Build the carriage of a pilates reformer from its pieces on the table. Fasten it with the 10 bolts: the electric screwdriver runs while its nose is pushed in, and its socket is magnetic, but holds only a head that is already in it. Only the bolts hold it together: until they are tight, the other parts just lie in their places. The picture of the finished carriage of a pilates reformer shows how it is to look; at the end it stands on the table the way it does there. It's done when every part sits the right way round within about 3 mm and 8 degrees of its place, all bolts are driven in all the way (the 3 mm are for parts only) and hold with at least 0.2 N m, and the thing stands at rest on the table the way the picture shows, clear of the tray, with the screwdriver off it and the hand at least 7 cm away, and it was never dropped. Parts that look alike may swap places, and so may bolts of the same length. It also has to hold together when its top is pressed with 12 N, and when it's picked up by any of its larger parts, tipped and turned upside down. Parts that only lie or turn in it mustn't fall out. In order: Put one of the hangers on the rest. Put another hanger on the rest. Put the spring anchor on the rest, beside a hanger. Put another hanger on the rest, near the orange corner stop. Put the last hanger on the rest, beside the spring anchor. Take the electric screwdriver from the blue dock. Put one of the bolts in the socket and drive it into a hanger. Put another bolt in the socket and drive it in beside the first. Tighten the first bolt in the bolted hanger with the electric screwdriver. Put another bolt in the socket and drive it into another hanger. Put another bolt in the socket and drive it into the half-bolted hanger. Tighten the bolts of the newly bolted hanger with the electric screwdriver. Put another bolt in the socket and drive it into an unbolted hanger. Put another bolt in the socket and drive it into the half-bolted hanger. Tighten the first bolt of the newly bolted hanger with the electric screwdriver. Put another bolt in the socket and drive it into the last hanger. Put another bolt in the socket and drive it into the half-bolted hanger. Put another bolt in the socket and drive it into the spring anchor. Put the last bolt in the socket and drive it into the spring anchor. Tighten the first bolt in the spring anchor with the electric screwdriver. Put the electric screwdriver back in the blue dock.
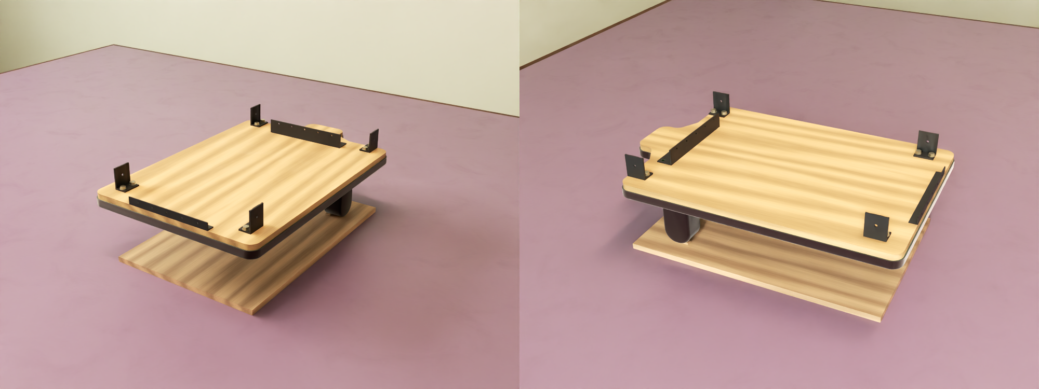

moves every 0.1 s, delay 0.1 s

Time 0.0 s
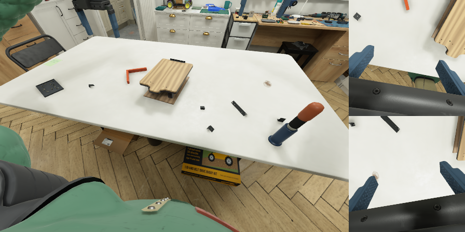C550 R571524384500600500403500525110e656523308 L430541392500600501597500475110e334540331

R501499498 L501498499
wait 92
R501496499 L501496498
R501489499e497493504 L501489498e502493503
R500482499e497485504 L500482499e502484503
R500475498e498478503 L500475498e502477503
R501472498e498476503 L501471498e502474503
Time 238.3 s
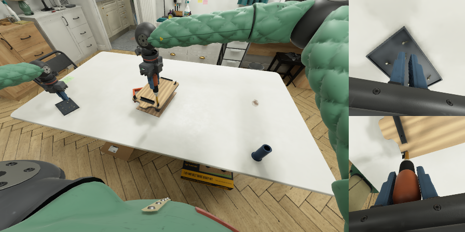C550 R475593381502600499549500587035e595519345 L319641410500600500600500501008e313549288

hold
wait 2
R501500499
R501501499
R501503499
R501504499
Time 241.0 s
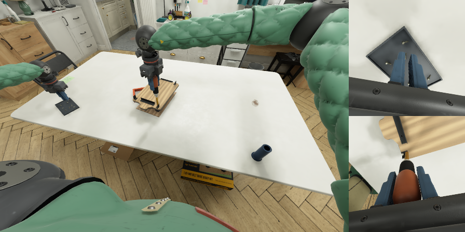C550 R475595382502600499549500587035e595520346 L319641410500600500600500501008e313549288

R501501498
hold
hold
R501501499
hold
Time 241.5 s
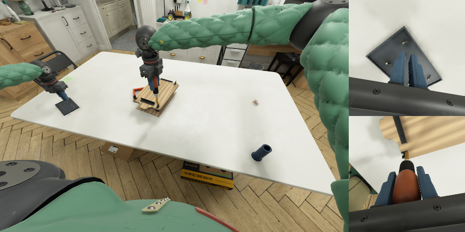C550 R475595381502600500549500587035e595520346 L319641410500600500600500501008e313549288

R501501498
hold
R501501498
hold
hold
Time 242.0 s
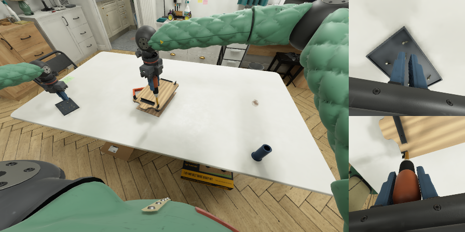C550 R475596382502600500549499587035e595520346 L319641410500600500600500501008e313549288

hold
R501499498
R501497498
R501496498
R501494498
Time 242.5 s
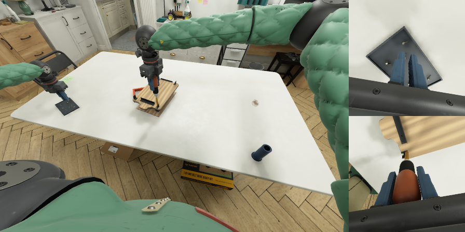C550 R475595381502600499549500587035e595520346 L319641410500600500600500501008e313549288

R501494498
hold
hold
hold
hold
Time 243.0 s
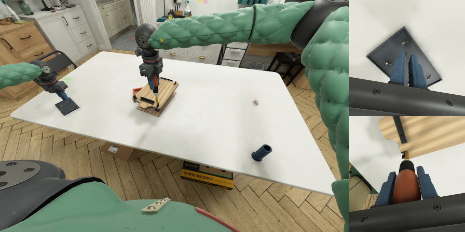C550 R475594381502600500549499587035e595519345 L319641409500600500600500501008e313548287

hold
hold
hold
hold
hold
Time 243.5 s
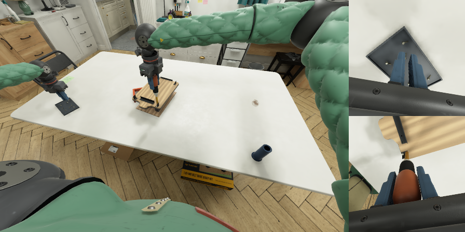C550 R475594381502600500549499587035e595519345 L319641410500600500600500501008e313549287

hold
hold
hold
hold
hold
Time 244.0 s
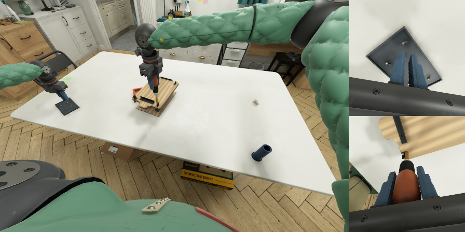C550 R475594381502600500549499587035e595519345 L319641410500600500600500501008e313549288

hold
hold
hold
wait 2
R501501499
R501507500
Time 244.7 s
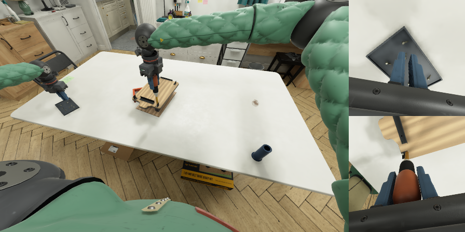C550 R475594381502600500549499587035e595519345 L319641410500600500600500501008e313549288

R501508501
R500501500
R500495499500501500500
R501494498500502500500
R501496498500503500500
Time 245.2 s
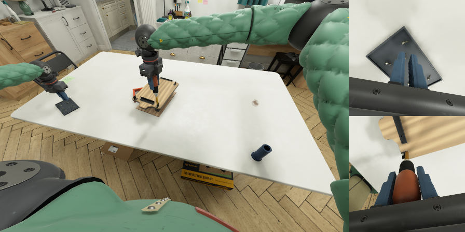C550 R475594382502600499550500587035e594520346 L319641410500600500600500501008e313549288

R501496498500503500500
R501496498500503500500
R501496498500503500500
R501497498500503500500
hold
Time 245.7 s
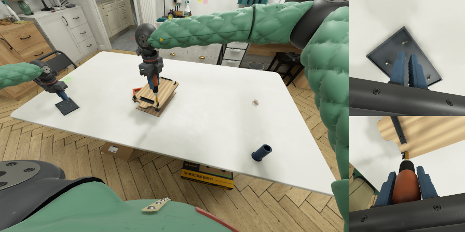C550 R475594382502600499554500584035e595519345 L319641409500600500600500501008e313548287

hold
hold
hold
hold
hold
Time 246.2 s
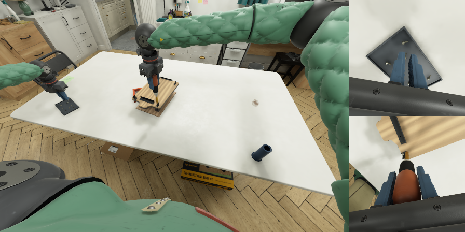C550 R475594382502600499556500583035e595519345 L319641409500600500600500501008e313549287

R501499499
R501505499
R501508499500501500500
R501501499
R501494499499501500500
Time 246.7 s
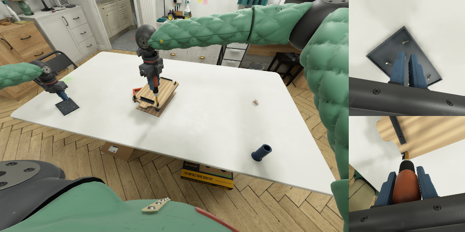C550 R475595382502600499556500583035e595520346 L319641410500600500600500501008e313549288

R501496498499502500500
R501497498500503500500
R501497498500503500500
R501497498500503500500
R501498498500503500500
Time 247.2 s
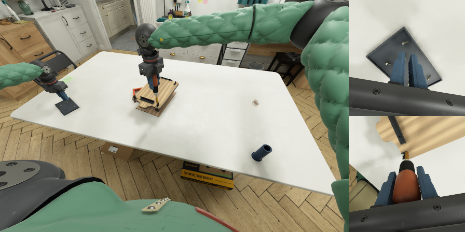C550 R475594382501600499559500581035e595519345 L319641409500600500600500501008e313549287

R501498498500503500500
Re492501502
hold
hold
hold
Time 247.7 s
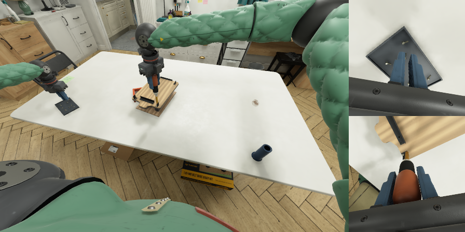C550 R475594382501600499562500578035e595518345 L319641410500600500600500501008e313549288

hold
hold
R501502499
R501508499
hold
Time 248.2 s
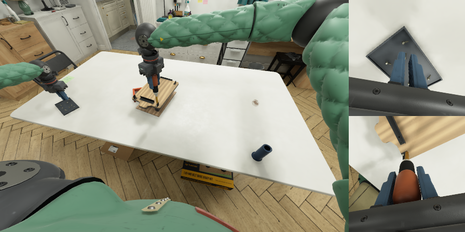C550 R475594382501600499562500578035e595518345 L319641410500600500600500501008e313548288

R501498499499501500500
R501494499499502499500
R501496498500502499500
R501497498500502500500
R502497498500503500500
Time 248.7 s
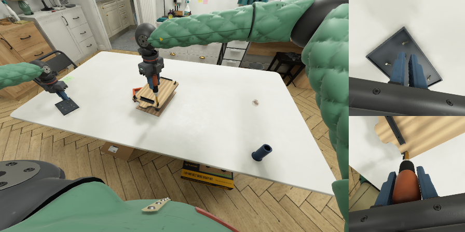C550 R475594382502600499564500577035e594518345 L319641410500600500600500501008e313549288

R502497498500504500500
R501498499500504500500
hold
R500498498499501499500
hold
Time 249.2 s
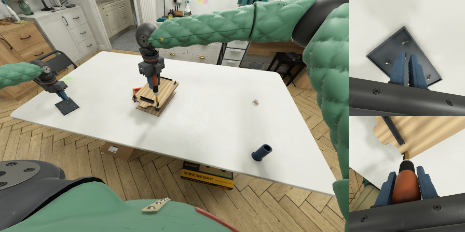C550 R475594382501600499568500573035e595518345 L319641410500600500600500501008e313548288

R501498498
hold
hold
hold
R501502498
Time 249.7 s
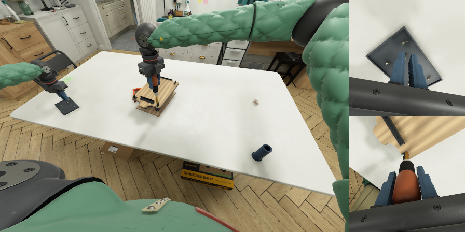C550 R475594382501600499568500573035e595518345 L319641410500600500600500501008e313548287

R502509498
hold
R501498499499501500500
R501495499
R501496498500502499500
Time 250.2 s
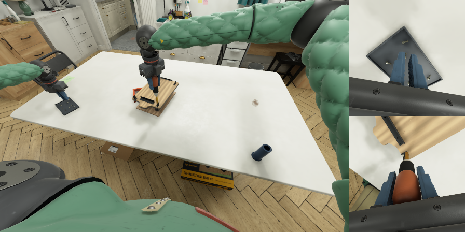C550 R475595382501600499568500573035e595518345 L319641410500600500600500501008e313549288

R501496498500503499500
R501497498500504500500
R502497498500504500500
R502497498500503500500
R501497498500502499500
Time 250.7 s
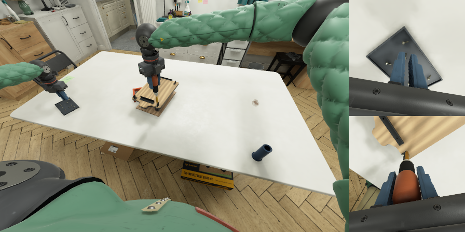C550 R475594382501600499572500569035e595518345 L319641410500600500600500501008e313548287

hold
R501497499499501499500
hold
hold
hold
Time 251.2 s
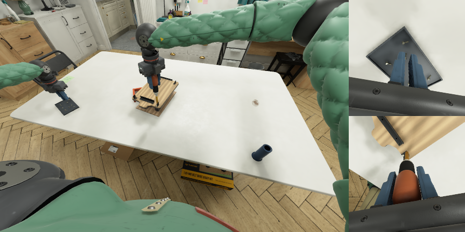C550 R475594382501600499574500567035e595517345 L319641409500600500600500501008e313548287

hold
R501502498
R501508498
hold
R501500498
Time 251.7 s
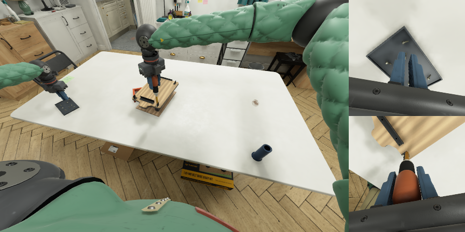C550 R475595382501600499574500567035e595518345 L319641410500600500600500501008e313548288

R501496498499501499500
R501496498499502499500
R501496498500503500500
R501496498500503500500
R501497498500504500500
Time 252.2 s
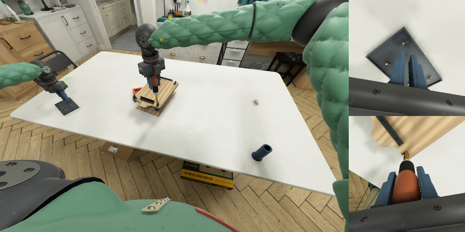C550 R475594382501600499576500565035e595517345 L319641410500600500600500501008e313549287

R501497498499504500500
hold
R501497499499501499500
hold
hold
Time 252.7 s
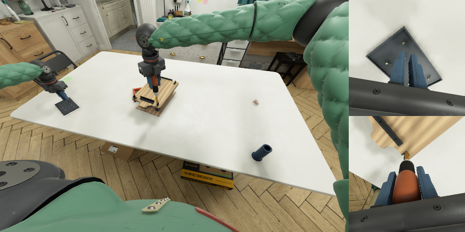C550 R475594382501600499579500561035e595517345 L319641409500600500600500501008e313548287

hold
hold
hold
hold
R501497498500499499500
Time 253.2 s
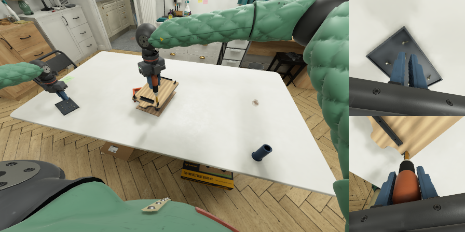C550 R475594382501600499579500561035e595517345 L319641409500600500600500501008e313548287

R501496498
R501495498500498500500
R501495498499499500500
R501495498499501500500
R501495498500501500500
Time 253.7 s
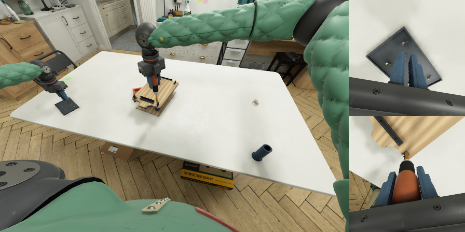C550 R475593382501600499578500562035e595517345 L319641409500600500600500501008e313548287

R501495499
R501496499500499500500
hold
hold
hold
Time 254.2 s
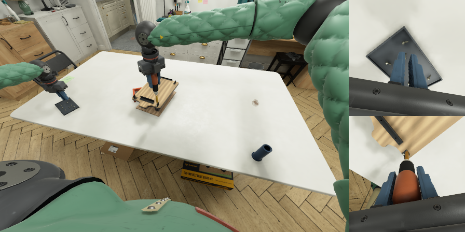C550 R475592382501600498578500562035e595516345 L319641410500600500600500501008e313548288

hold
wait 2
R501499498500499500500
R501501498
R501501499
R501499499500503499500
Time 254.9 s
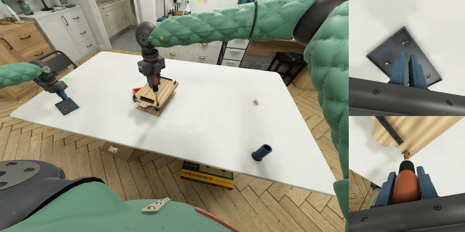C550 R475593382501600498578500563035e595517345 L319641410500600500600500501008e313548288

R500498499500504499500
hold
R501496498
R502496498500499500500
R502496499
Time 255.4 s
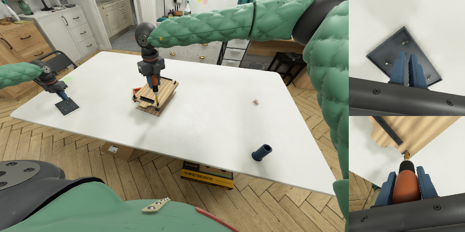C550 R475593382502600498580500560035e594517345 L319641410500600500600500501008e313548287

R501497499
hold
hold
hold
hold
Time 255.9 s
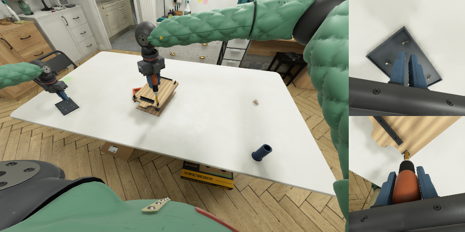C550 R475593382502600498579500561035e594516345 L319641410500600500600500501008e313548287

R501498498500501500500
R501499498500503500500
R501500498
R501499499500499500500
R501498499500497500500
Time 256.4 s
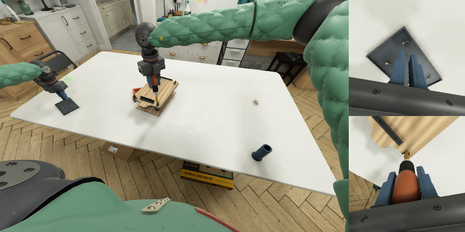C550 R475593382501600498581500559035e594517345 L319641410500600500600500501008e313548287

R501498499500497500500
R501497498
R501496498
R501496499500501500500
hold
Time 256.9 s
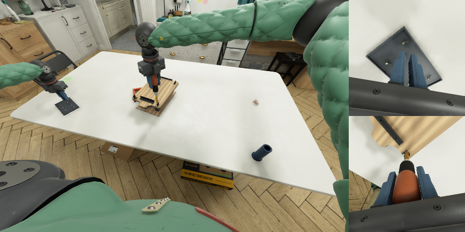C550 R475593382501600498579500562035e595517345 L319641410500600500600500501008e313548287

hold
hold
hold
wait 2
R501498499500498500500
R501499499500495500500
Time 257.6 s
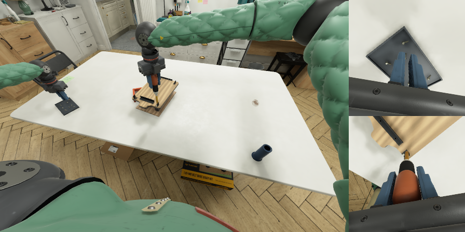C550 R475593382501600498579500561035e595517345 L319641410500600500600500501008e313548287

R501500499501498500500e492502503
R501499499501503500500
R501498499500505500500
R501498498500505500500
R501497498500502500500
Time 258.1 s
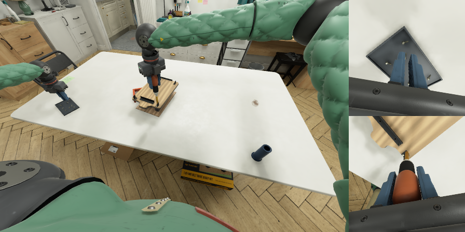C550 R475594382501600499579500561035e594517345 L319641410500600500600500501008e313549288

R501496498500498500500
hold
hold
hold
hold
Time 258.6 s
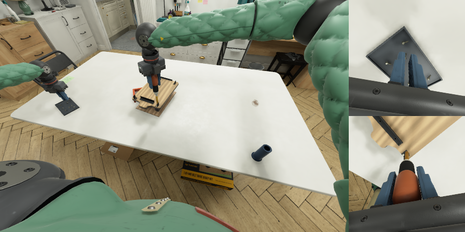C550 R475594382501600499579500561035e595516345 L319641410500600500600500501008e313549288

hold
hold
hold
R501499499500503499500
R501500499500505499500
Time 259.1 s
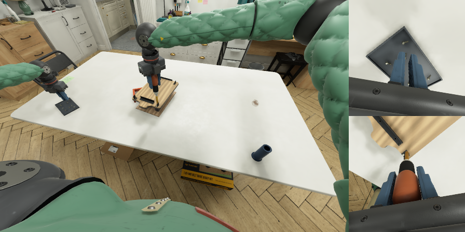C550 R475594382501600499579500561035e595516345 L319641410500600500600500501008e313549288

R501499499500501500500
R501498499500496500500
R501498498500495500500
R501498498500496499500
R501497498500499499500
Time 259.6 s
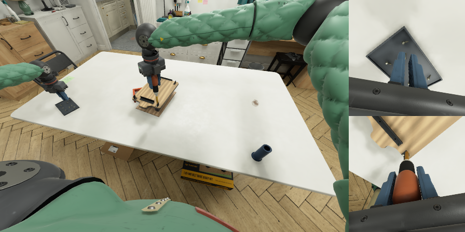C550 R475594382501600499579500561035e594517345 L319641410500600500600500501008e313549288

R501496498500502500500
hold
hold
hold
hold
